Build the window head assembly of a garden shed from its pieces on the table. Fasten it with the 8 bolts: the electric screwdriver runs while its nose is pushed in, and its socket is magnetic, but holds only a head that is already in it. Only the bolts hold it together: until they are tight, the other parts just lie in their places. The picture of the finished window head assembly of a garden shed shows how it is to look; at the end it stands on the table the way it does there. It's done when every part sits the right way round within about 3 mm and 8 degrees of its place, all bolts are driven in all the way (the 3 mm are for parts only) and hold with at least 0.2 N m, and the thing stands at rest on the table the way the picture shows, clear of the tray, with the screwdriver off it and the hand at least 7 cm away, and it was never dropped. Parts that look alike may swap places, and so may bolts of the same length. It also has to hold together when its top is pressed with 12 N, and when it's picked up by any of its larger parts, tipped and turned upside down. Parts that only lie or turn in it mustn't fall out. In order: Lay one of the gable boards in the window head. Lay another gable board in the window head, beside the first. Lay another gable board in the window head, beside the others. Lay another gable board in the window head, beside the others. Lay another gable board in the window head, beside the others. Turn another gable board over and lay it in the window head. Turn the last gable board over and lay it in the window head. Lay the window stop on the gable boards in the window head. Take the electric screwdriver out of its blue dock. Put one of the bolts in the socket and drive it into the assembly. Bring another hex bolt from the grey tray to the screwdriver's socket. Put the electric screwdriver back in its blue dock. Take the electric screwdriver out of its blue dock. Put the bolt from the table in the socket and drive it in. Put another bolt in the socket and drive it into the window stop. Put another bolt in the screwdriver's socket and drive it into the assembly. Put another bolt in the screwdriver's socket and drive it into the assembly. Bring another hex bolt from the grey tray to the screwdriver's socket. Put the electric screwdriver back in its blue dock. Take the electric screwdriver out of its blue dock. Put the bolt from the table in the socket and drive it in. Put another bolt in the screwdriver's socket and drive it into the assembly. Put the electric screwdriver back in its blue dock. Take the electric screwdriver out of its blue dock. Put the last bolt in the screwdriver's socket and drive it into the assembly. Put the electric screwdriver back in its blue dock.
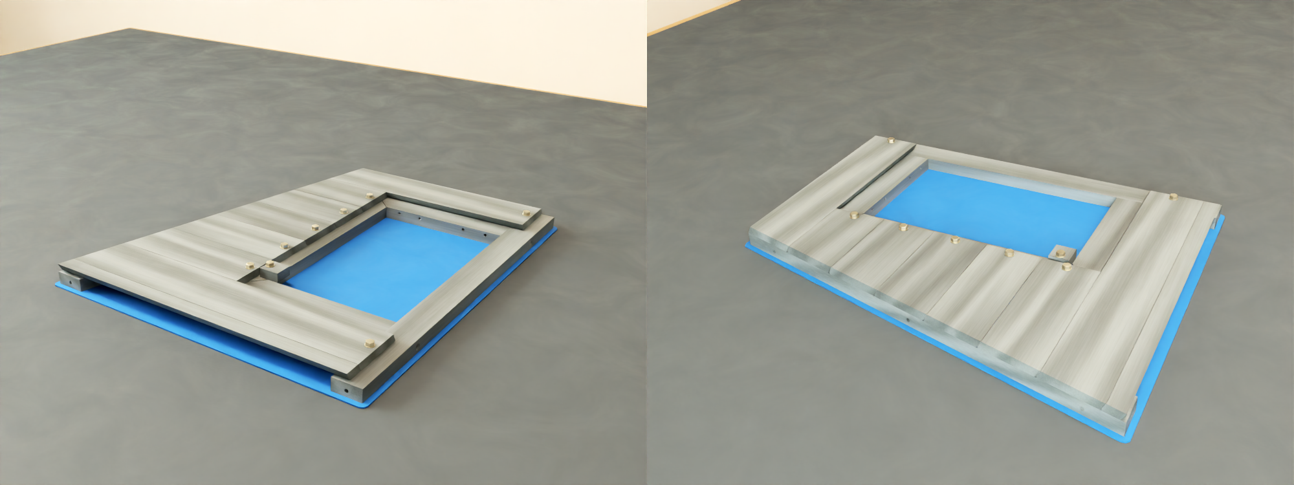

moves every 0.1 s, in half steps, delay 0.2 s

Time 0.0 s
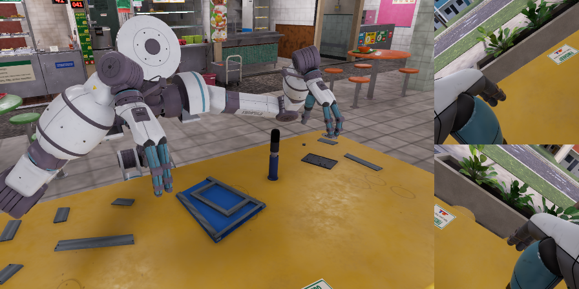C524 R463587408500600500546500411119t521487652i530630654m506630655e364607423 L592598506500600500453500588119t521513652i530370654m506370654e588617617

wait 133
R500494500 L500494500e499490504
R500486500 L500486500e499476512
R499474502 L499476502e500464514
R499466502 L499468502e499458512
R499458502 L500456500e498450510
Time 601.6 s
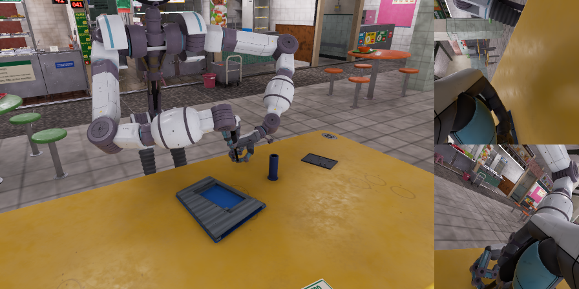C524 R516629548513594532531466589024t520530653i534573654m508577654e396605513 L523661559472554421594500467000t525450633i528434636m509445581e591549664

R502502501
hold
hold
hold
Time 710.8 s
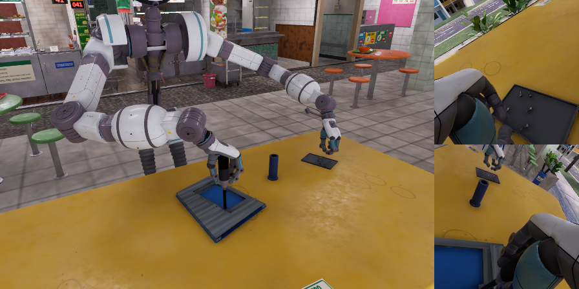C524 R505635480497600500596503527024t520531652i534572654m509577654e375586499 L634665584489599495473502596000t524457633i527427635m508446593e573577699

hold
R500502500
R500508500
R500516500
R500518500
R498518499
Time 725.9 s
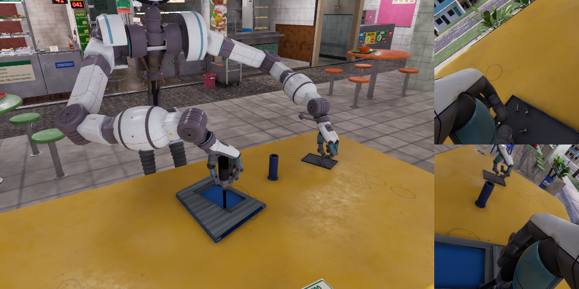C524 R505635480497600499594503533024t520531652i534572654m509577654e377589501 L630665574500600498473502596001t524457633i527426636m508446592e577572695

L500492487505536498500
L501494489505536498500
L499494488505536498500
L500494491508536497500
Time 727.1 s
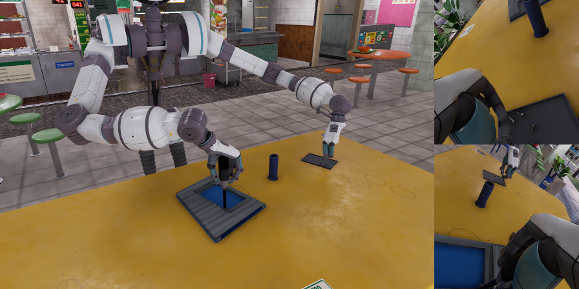C524 R505635480497600499594503533023t520531652i534572653m509577654e377589501 L630663569505600508550491586001t524457633i527426636m508446593e579585671

L499504502508536502500
L499502502507536503500
L498502504506534505500
L499504506507534503500
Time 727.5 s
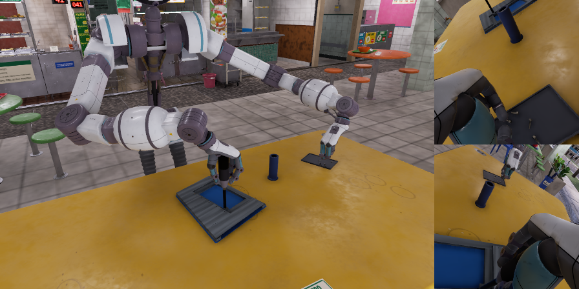C524 R505635480497600499594503533023t520531652i534572653m509577654e377589501 L630663569506599511574488566001t524457633i527426636m508446593e580586660

L499506506507536503500
L499504506506536505500
L497504505506536505500
L497504505506536505500
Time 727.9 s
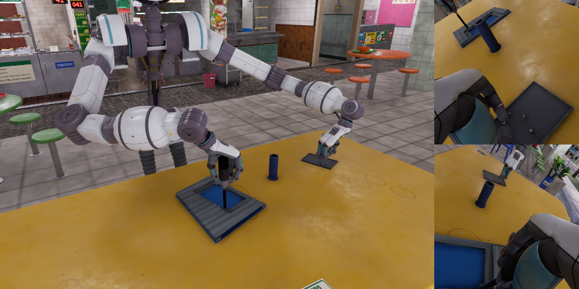C524 R505635480497600499594503533023t520531652i534572653m509577654e377589501 L630664570506599512589489544001t524457633i527426636m508446593e580586650

L497504505505536504500
L496504505504536506500
L497502507504536506500
L497502505504536506500
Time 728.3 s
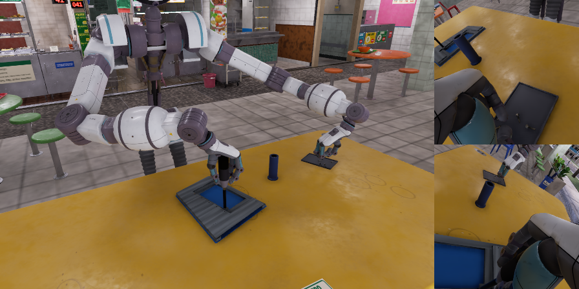C524 R505635480497600500594503533023t520531652i534572653m509577654e377589501 L629665571505599513598492521001t524457633i527426636m508446593e580586641

L497502505504536506500
L496500505502534505500
L496500503502534505500
L496502503502532505500
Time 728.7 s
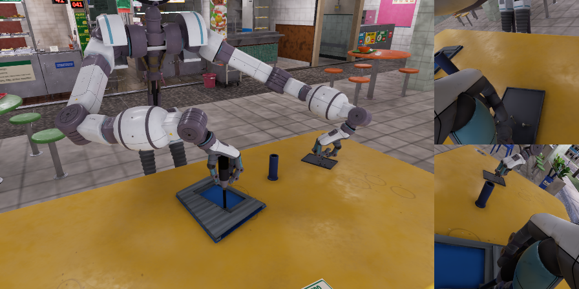C524 R505635480497600500594503533023t520531652i534572653m509577654e377589501 L628665572503599513600498493001t524457633i527426636m508446593e579585634

L500500500500528504500
R500496500 L500500500501520503500
Rt502530491 L498500499502510501500
L498498499502504501500
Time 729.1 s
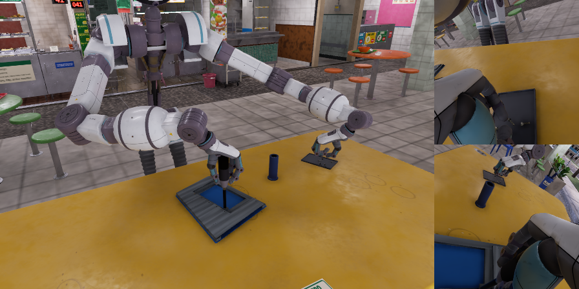C524 R505635480497600500594503533023t520531652i534572653m509577654e377589501 L628665573502599512596502471001t524457633i527426636m508446593e579584630

L500498500500502500500
hold
hold
hold
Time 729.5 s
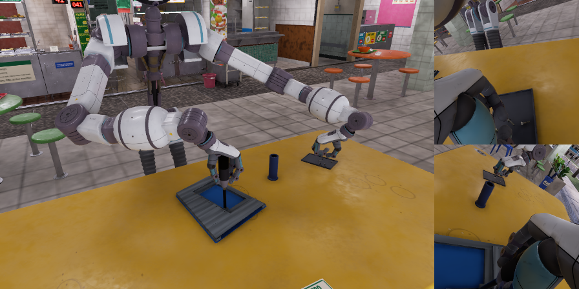C524 R505635480497600500594503533023t520531652i534572653m509577654e377589501 L628665572502599513595502468001t524457633i527426636m508446593e579584629

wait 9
Rt503530491
hold
hold
hold
hold
L499500502
L502504510e505496509
L504510520
L504518529500498500500
L506524534
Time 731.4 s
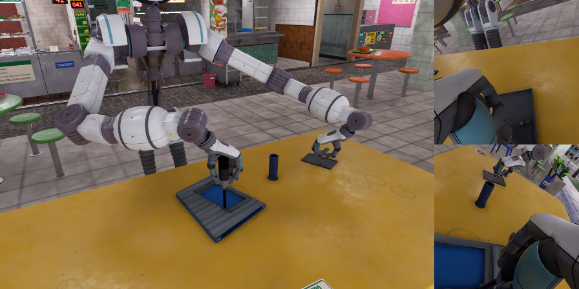C524 R505635480497600500594503533023t520531652i534572653m509577654e377589501 L628666574502599513595502468001t524457633i527426636m508446593e579584631

L503522526500498500500
L500516513
hold
hold
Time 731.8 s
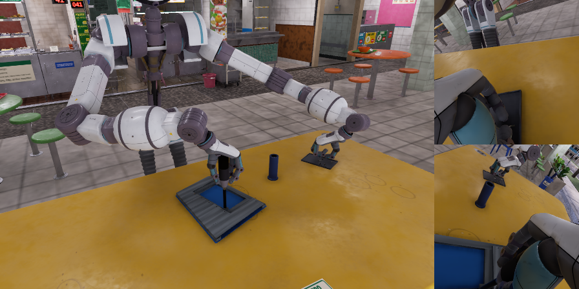C524 R505635480497600500594503533023t520531652i534572653m509577654e377589501 L629670579502599513595502469001t524457633i527426636m508446593e579585634

hold
hold
hold
L500502500
L500508500
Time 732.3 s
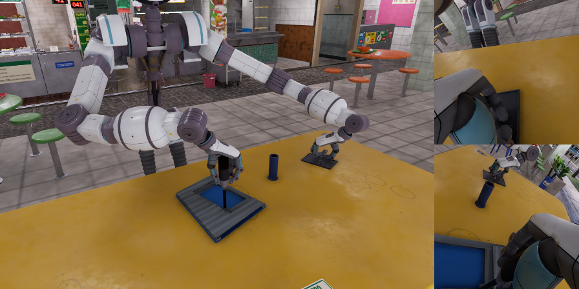C524 R505635480497600500594503533023t520531652i534572653m509577654e377589501 L629671580502599513595502469001t524457633i527426636m508446593e579585634

L500512500
L500512500
L500510500
hold
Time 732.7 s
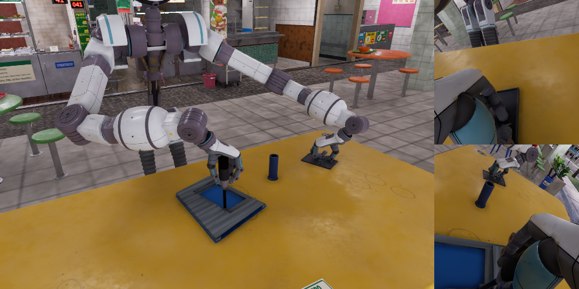C524 R505635480497600500594503533023t520531652i534572653m509577654e377589501 L629672579502599513595502469000t524457633i527426635m508446593e579586633

L499508502
L499506502
hold
L502504501
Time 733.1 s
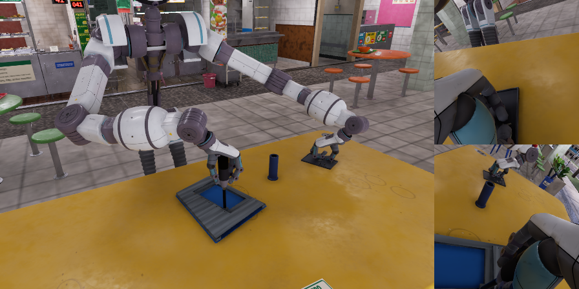C524 R505635480497600500594503533023t520531652i534572653m509577654e377589501 L629673580502599513595502469000t524457632i527427635m508446593e579586633

Lt500498501i500502500
Lt500499501i500501500
Lt501497500i501503499m500500498
L499504502t501496498i501505498m500501496
hold
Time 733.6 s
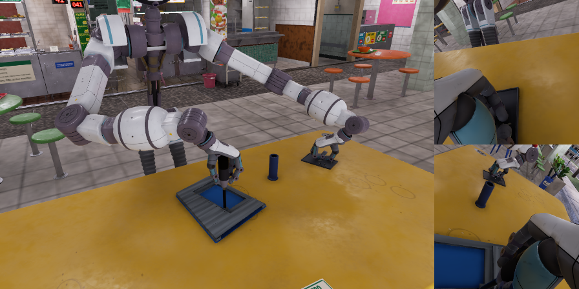C524 R505635480497600500594503533023t520531652i534572653m509577654e377589501 L629673579502599513595502469000t524455632i527428635m508446592e579586633

Lt500497499m500500496
Lt500498500i500502500m500500496
L500502500t500498500m500500496
L500504500t500498500i500502500m500500496
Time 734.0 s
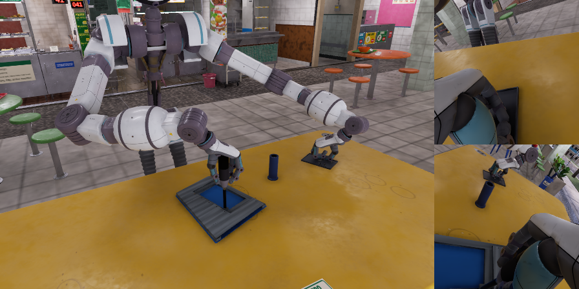C524 R505635480497600500594503533023t520531652i534572653m509577654e377589501 L629673580502599513595502469000t525451631i528433633m509446587e579586633

Lm500500496
Lt500498500m500500496
Lm500499497
hold
